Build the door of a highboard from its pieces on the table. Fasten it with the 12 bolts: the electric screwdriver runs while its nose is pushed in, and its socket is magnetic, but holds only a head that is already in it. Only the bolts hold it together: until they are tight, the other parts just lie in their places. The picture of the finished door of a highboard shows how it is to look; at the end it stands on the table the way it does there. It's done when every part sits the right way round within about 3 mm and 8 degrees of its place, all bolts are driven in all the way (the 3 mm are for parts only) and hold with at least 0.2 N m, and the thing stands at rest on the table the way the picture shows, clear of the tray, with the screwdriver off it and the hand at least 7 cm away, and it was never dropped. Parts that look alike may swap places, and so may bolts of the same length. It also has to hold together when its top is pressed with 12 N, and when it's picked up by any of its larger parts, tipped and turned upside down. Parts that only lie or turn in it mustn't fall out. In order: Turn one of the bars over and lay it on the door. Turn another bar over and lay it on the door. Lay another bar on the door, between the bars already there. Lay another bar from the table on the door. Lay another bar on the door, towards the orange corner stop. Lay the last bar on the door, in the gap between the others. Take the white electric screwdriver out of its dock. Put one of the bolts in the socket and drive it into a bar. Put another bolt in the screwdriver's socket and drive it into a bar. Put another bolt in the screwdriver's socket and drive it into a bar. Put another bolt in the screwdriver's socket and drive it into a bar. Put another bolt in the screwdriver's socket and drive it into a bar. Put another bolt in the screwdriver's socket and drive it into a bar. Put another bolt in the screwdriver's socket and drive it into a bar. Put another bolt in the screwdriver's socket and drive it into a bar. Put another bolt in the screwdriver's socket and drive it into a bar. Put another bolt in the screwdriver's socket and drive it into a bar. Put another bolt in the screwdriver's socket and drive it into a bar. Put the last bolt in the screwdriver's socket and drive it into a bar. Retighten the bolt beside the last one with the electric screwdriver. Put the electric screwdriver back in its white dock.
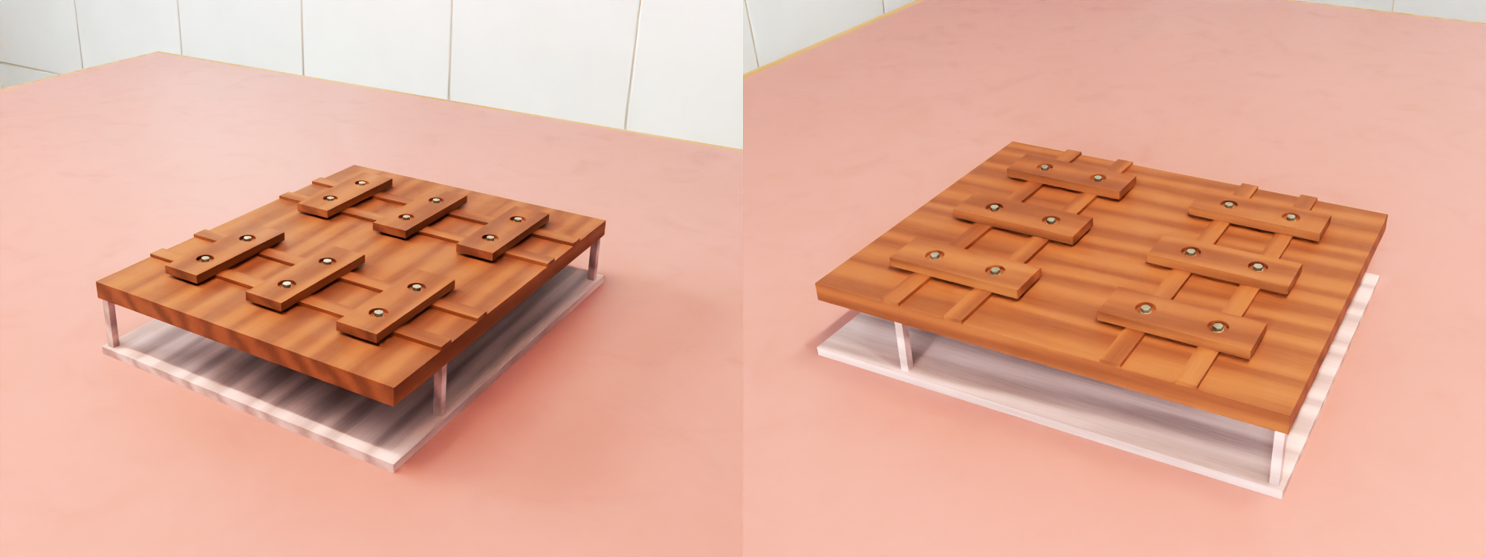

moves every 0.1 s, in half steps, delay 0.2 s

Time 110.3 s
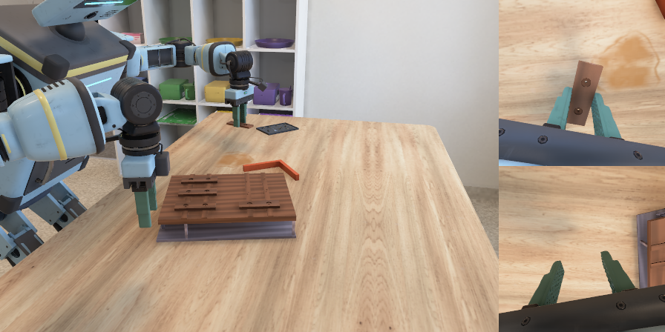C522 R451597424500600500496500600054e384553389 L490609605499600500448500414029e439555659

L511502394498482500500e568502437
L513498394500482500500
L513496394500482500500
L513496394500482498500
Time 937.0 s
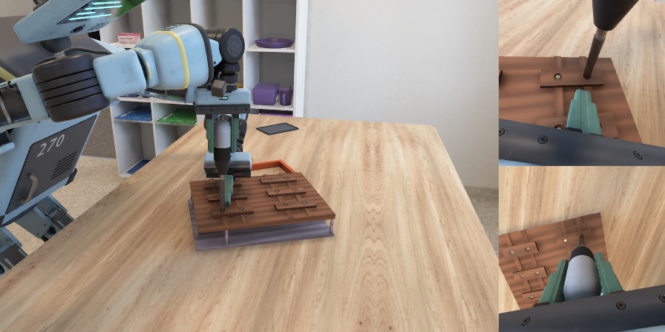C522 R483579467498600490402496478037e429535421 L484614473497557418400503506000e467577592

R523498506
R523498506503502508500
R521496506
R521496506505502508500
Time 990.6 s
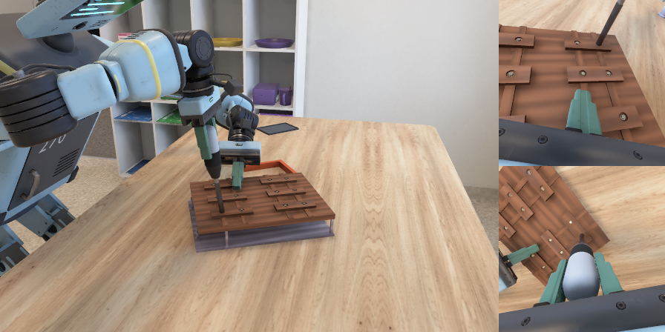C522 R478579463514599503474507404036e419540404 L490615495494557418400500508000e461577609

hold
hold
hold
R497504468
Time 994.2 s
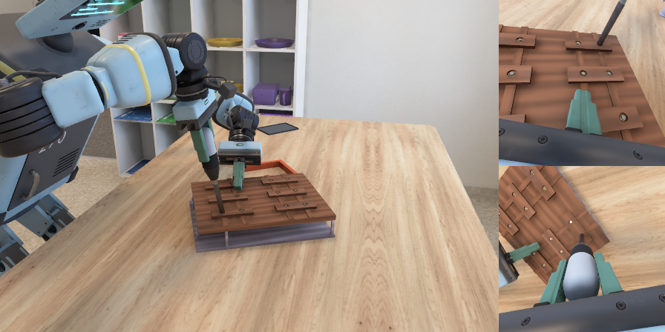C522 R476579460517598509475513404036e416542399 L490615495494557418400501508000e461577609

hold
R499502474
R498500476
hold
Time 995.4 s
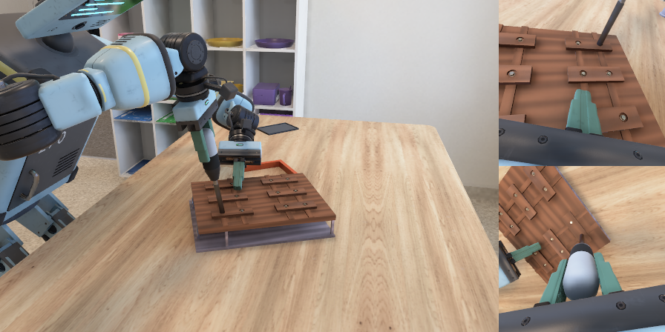C522 R477579459516598512475516404036e416542399 L490615495494557418400501508000e461577609

hold
hold
hold
hold
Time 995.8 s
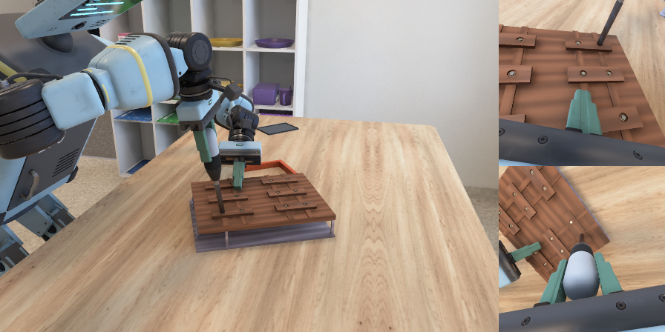C522 R478579459515598511475515404036e417542400 L490615495494557418400501508000e461577609

hold
R505504471
hold
hold
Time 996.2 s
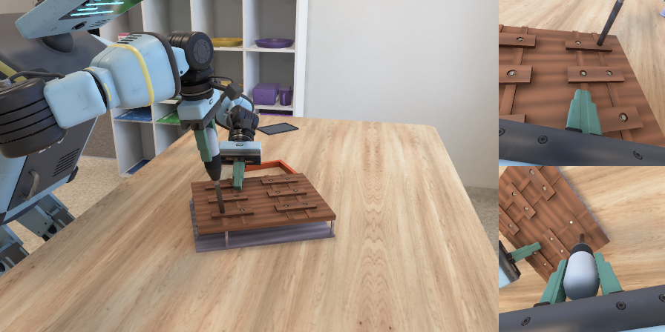C522 R478579460514598511475514404036e417542400 L490615495494557418400501508000e461577609

hold
hold
hold
R507504469
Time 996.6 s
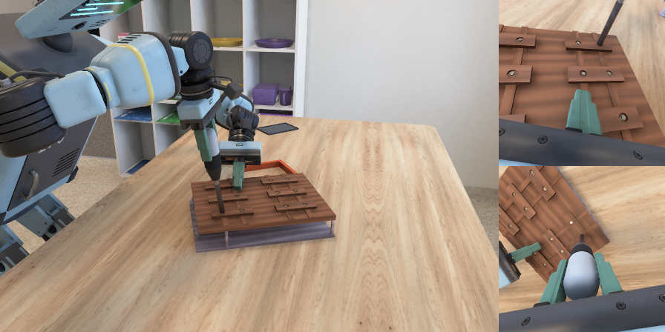C522 R478579460514598511475514404035e417542400 L490615495494557418400501508000e461577609

R509506471502504504500
R513504469
R513502467503502506500
R511504469
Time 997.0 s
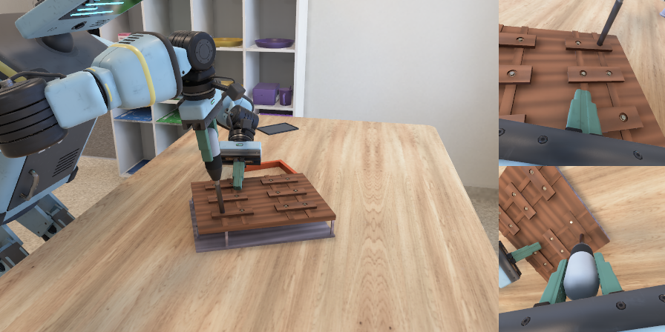C522 R479579459513599512475515404036e418542401 L490615495494557418400501508000e461577609

R511502469
hold
R510504481
hold
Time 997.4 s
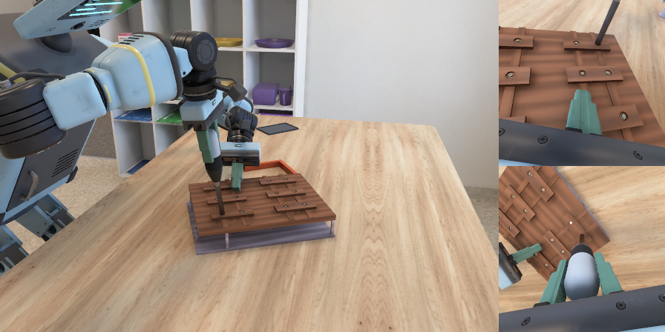C522 R479578457512599512475514404036e417542400 L489615493494557418400501508000e462577608

hold
hold
hold
hold
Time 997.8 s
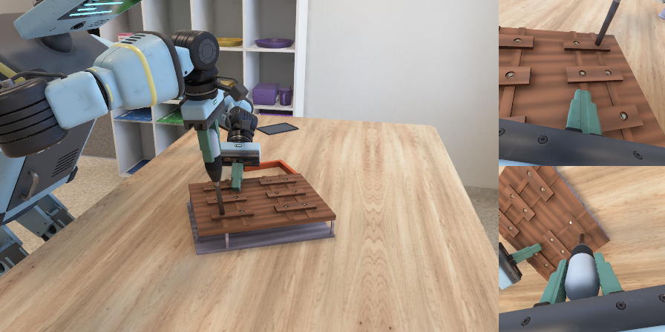C522 R479578457511599511475514404036e418542401 L489615493494556418400501508000e462577608

R508504481
hold
R508506483
R508506481
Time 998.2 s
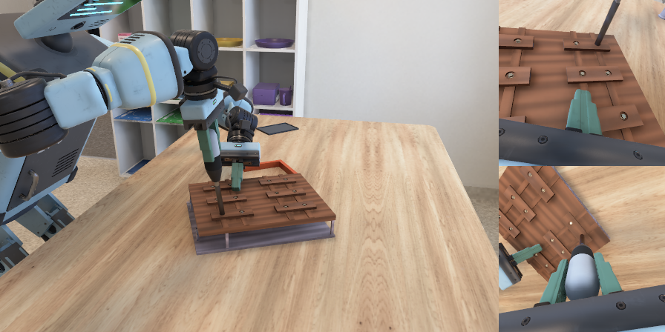C522 R479578457512599511475514404036e418542401 L489615493494556417400501508000e462577608

hold
hold
hold
hold
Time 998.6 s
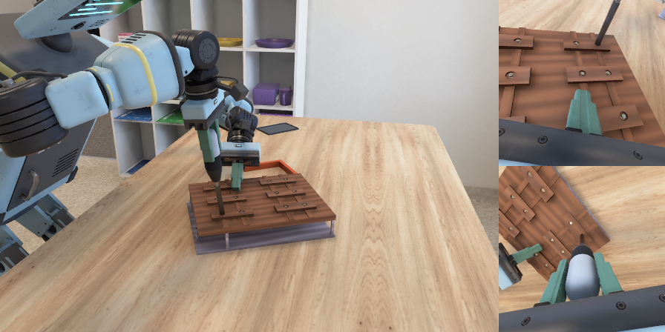C522 R479578457512599511474514404036e418542401 L489615493494556417400501508000e462577608

hold
hold
R508506481
hold
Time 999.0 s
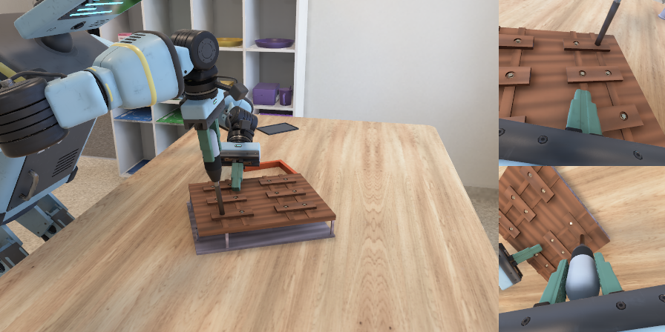C522 R479578457512599511474514404036e418542401 L489615493494556417400501508000e462577608

hold
hold
hold
hold
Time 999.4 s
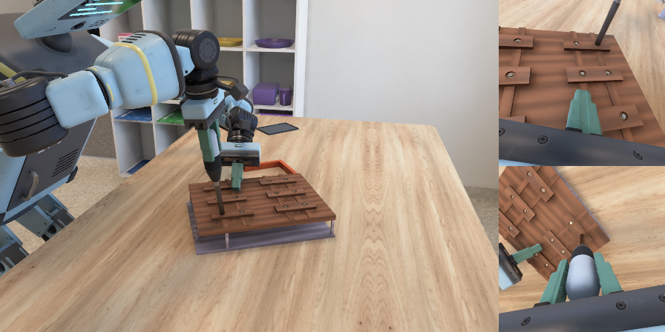C522 R479578457511599511474514404036e418542401 L489615493494556417400501508000e462577608

hold
hold
R506508481
R508506481
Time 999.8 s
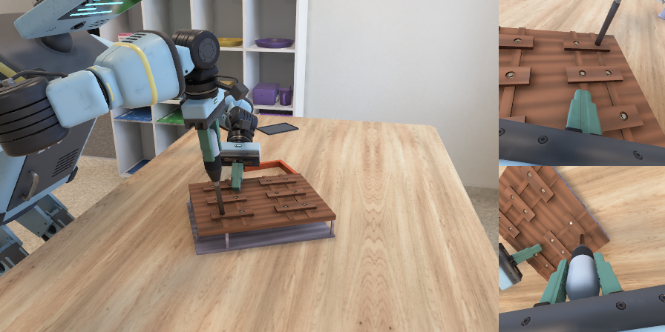C522 R479578457511599511474514404036e418542401 L489615493494556417400501508000e462577608

hold
hold
R506510481
R506508481
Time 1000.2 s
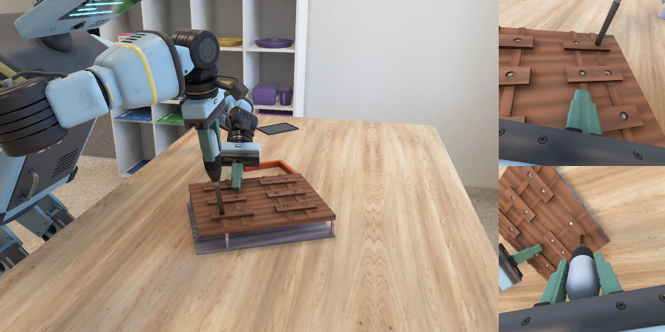C522 R480578457512599511474514404036e418542401 L489615493494556417400501508000e462577608

hold
hold
R506510483
R506508481
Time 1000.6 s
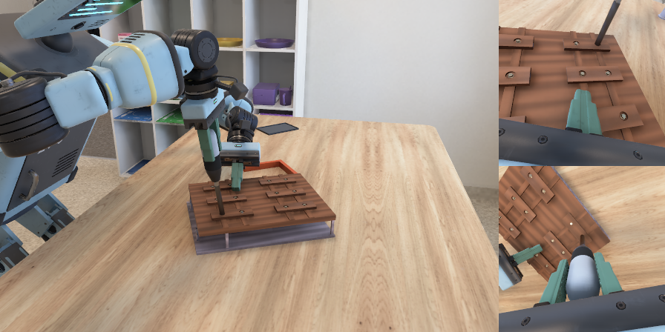C522 R480578457512599511474514404036e418542401 L489615493494556417400501508000e462577608

hold
R506508483
hold
hold
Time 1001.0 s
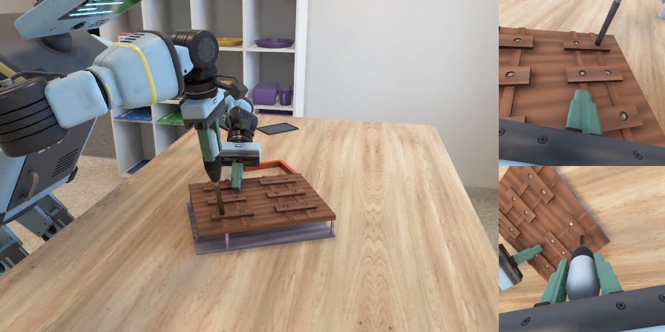C522 R480578457512599511474514404036e418542401 L489615493494556417400501508000e462577608

hold
hold
hold
hold
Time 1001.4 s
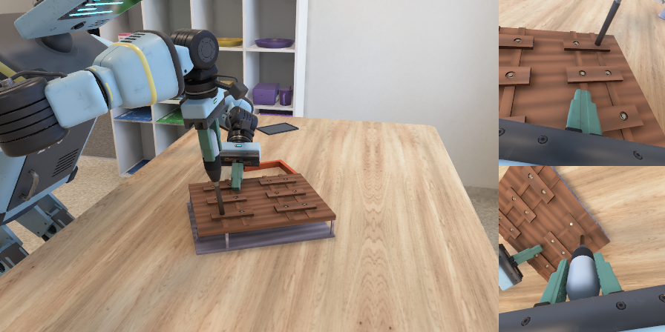C522 R480578457512599511474514404036e418542401 L489615493494556417400501508000e462577608

hold
hold
hold
hold
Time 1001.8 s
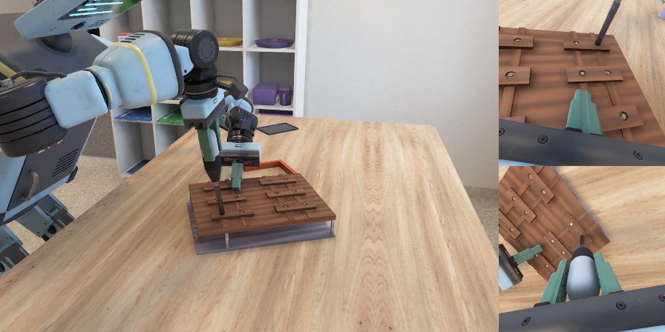C522 R480578457512599511474514404036e418542401 L489615493494556417400501508000e462577608

hold
hold
hold
hold
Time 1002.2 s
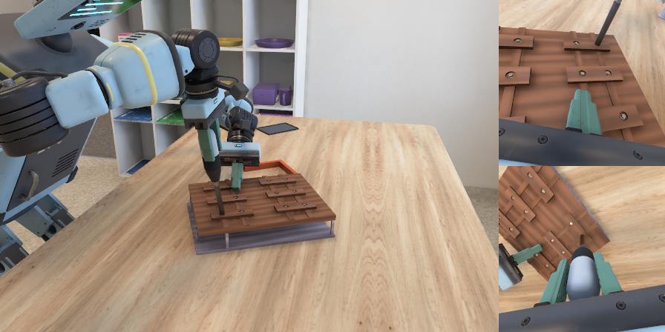C522 R480578457511599511474514404036e418542401 L489615493494556417400501508000e462577608

R507508487
R505506487500502502500
R507506491
R507506491500500504500
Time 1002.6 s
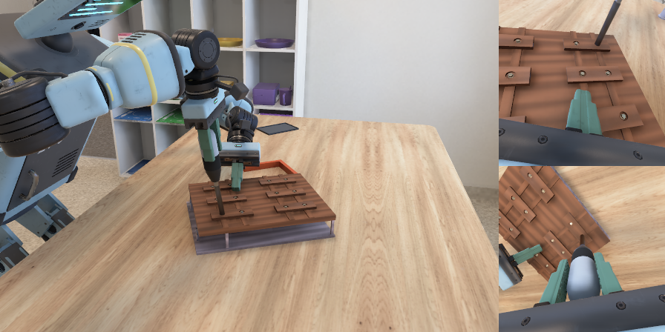C522 R480578457511599511474514404036e418541401 L489615493494556418400501508000e462577608

R505504491498500504500
R505504493
R508504495500500504500
hold
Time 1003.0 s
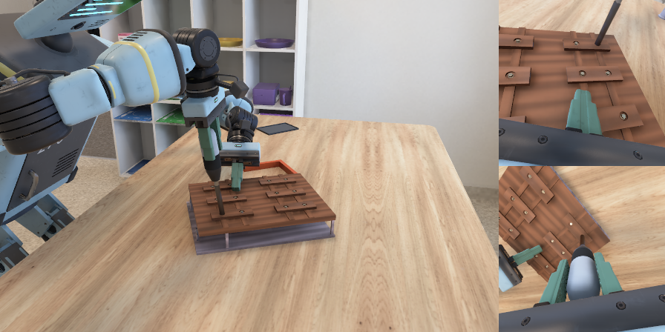C522 R480578458512599509473511404036e419541402 L489615493494556418400501508000e461577608

R505504493
R505506493
hold
R507504491
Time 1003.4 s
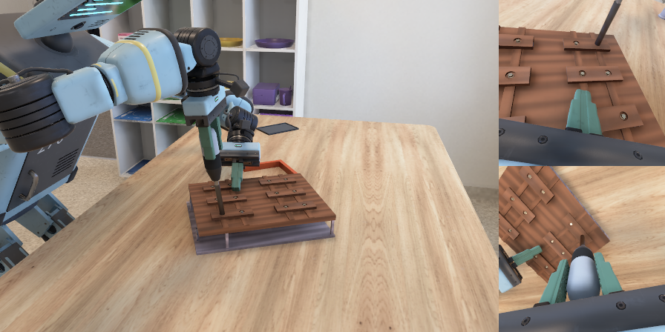C522 R480578459512599508474510404036e419541403 L489615493494556418400501508000e462577608

hold
hold
R505504493
hold
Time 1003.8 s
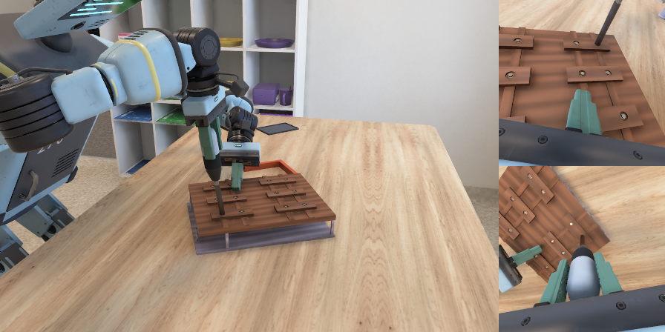C522 R480578458511599508474510404036e419541403 L489615493494556418400501508000e462577608

hold
hold
hold
hold
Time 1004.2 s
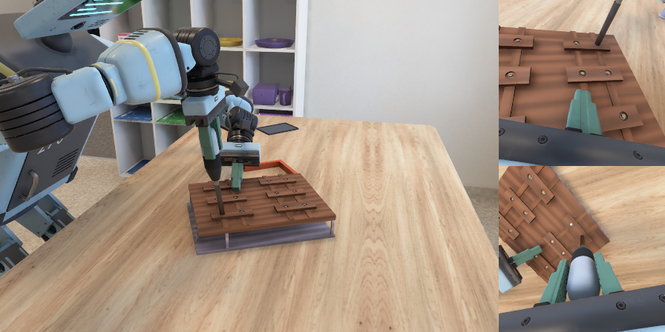C522 R480577459512599508474510404036e419541403 L489615493494556418400501508000e462577608

R503508492
R505506491
hold
hold
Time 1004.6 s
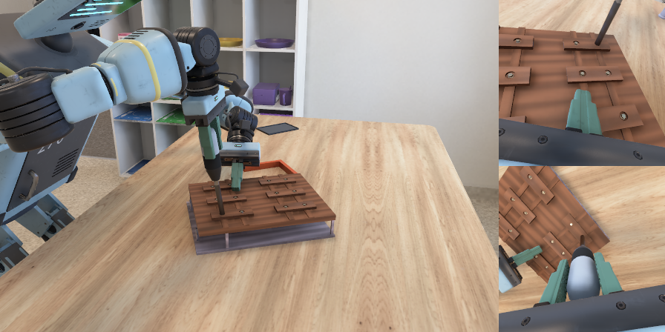C522 R480577458512599508474511404036e419541403 L489615493494556418400501508000e462577608

hold
hold
hold
hold
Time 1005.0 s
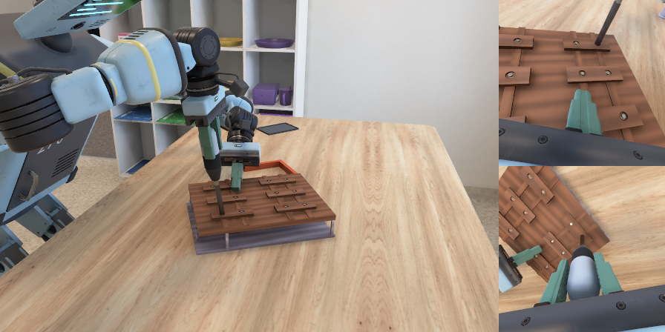C522 R480577459511599507473510404036e419540403 L489615493494556418400500508000e462577608

R507504493502500504500
R508504495
R506504497
hold
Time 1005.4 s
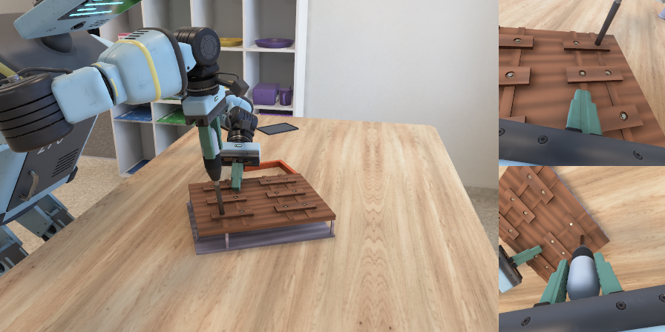C522 R480577459512599507474510404036e420540403 L489615493494556418400501508000e461577608

R506506497502500504500
R504504498
R506504497502500504500
hold
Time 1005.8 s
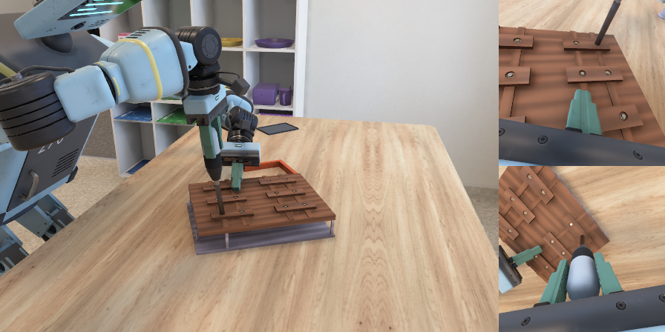C522 R480577459511599506473509404036e420540404 L489615493494557418400500508000e462577608

R506504497502500504500
hold
hold
hold
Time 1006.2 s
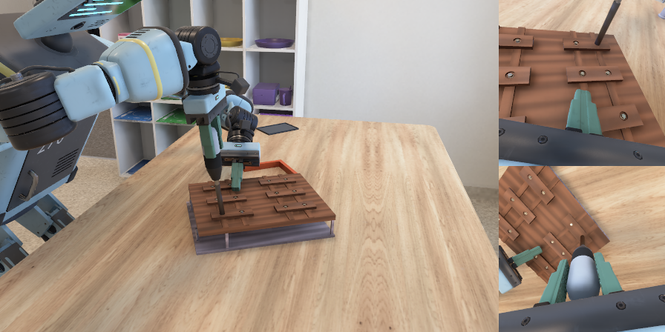C522 R480577459511599506473509404036e420540404 L489615493494557418400500508000e461577608

hold
hold
hold
hold
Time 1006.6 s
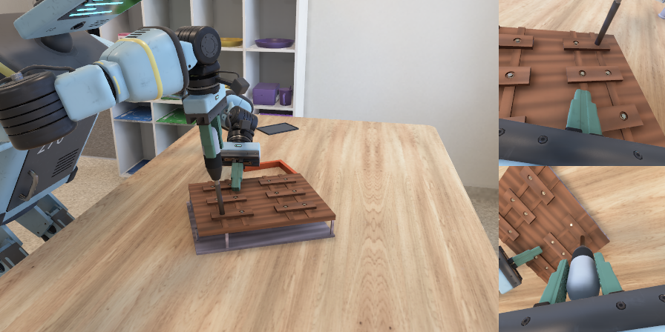C522 R480577459512599506473509404036e420540404 L489615493494557418400500508000e461577608

hold
hold
hold
hold
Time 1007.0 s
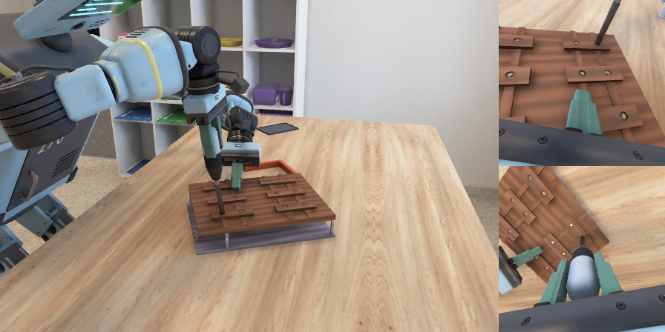C522 R480577459512599506473509404036e420540404 L489615493494556418400500508000e461577608

hold
hold
hold
hold
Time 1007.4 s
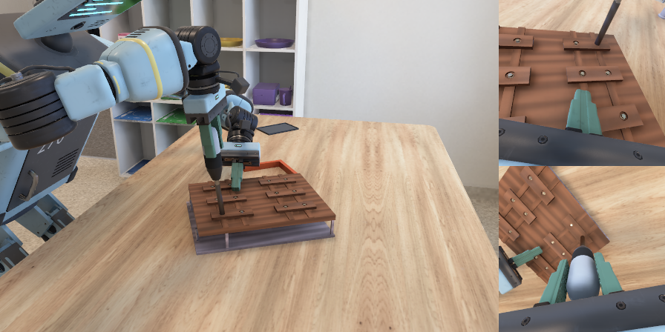C522 R480577459512599505473509404036e420540404 L489615493494556418400500508000e461577608

hold
hold
hold
hold
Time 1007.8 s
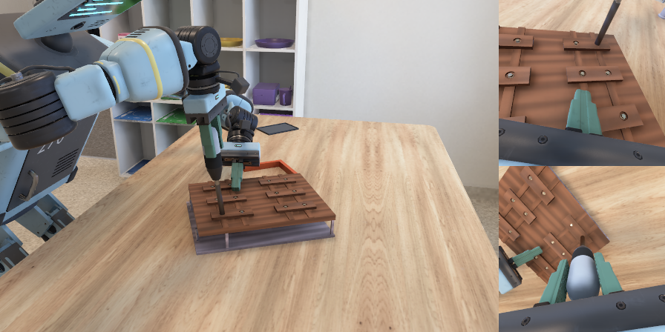C522 R480577459512599506473509404036e420540404 L489615493494556418400500508000e461577608

hold
R504504498503500506500
hold
R504504500
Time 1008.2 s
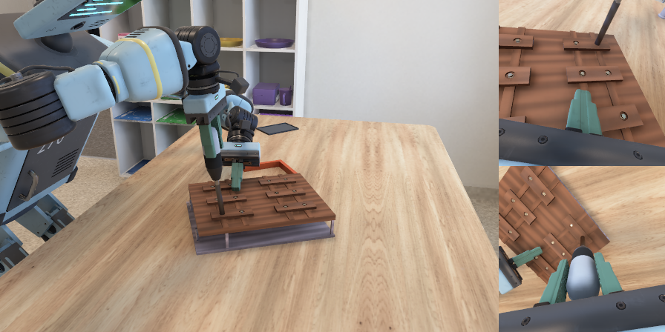C522 R480577459512599505473509404036e420540404 L489615493494557418400500508000e461577608

hold
hold
hold
hold
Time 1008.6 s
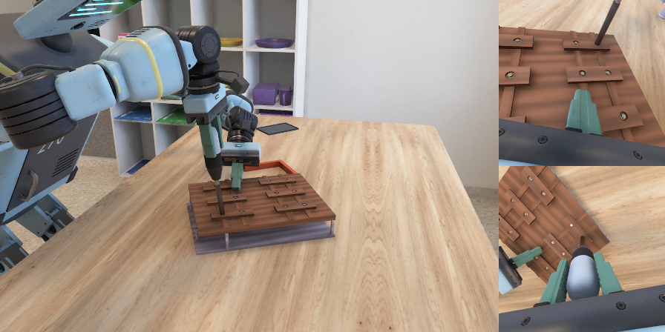C522 R480577459512599505473508404036e420540404 L489615493494557418400500508000e461577608

hold
hold
hold
hold
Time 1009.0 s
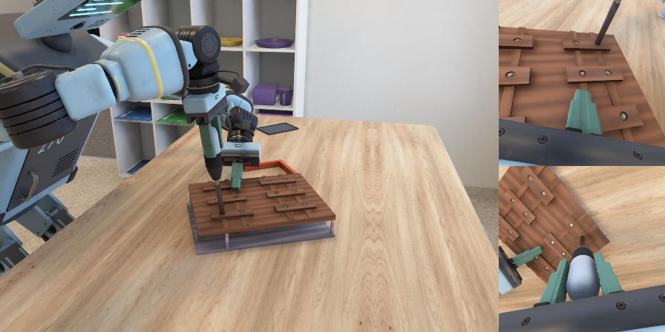C522 R480577459512599505473508404036e420540404 L489615493494557418400500508000e461577608

hold
hold
hold
hold
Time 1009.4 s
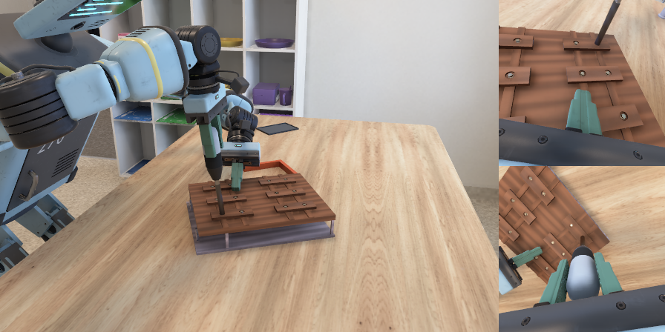C522 R480577459512599505473508404036e420540404 L489615493494557418400500508000e461577608

hold
hold
hold
hold
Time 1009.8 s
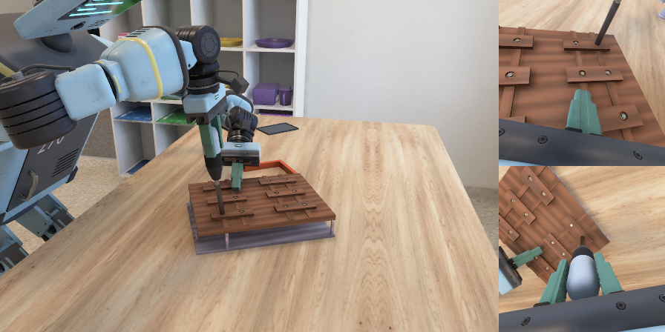C522 R480577459512599505473508404036e420540404 L489615493494557418400500508000e461577608

hold
hold
hold
hold
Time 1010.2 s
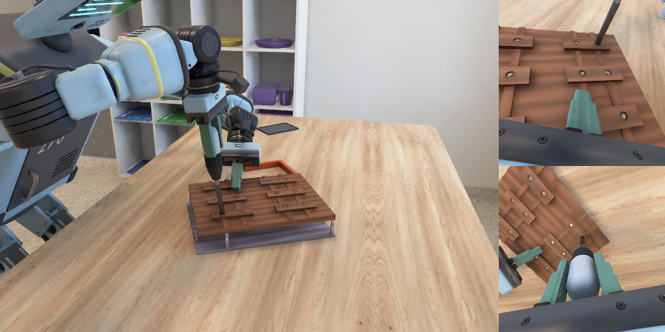C522 R480577459512599505473508404036e420540404 L489615493494556418400500508000e461577608

hold
hold
R506504499
R506504499503500506500
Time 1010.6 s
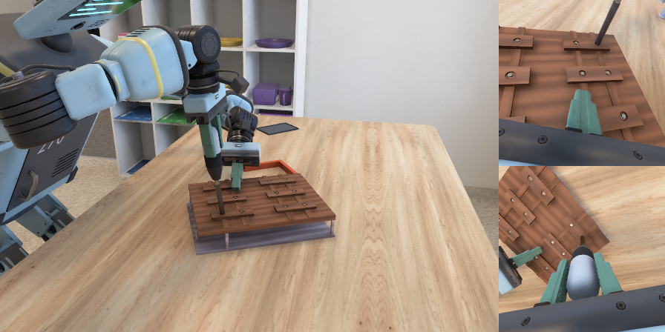C522 R480577459512599505473508404036e420540404 L489615493494557418400500508000e461577608

hold
hold
hold
R506502499
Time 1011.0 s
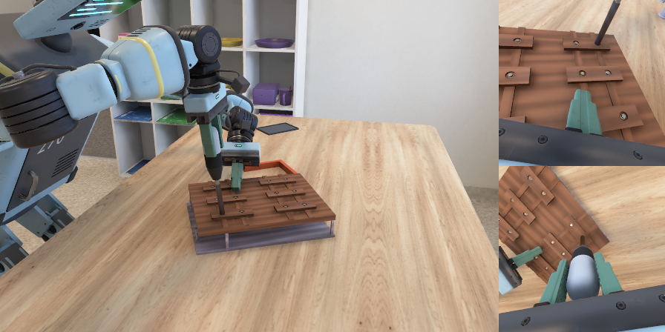C522 R480577459512599505473508404036e420540405 L489615493494557418400500508000e461577608

hold
hold
hold
hold
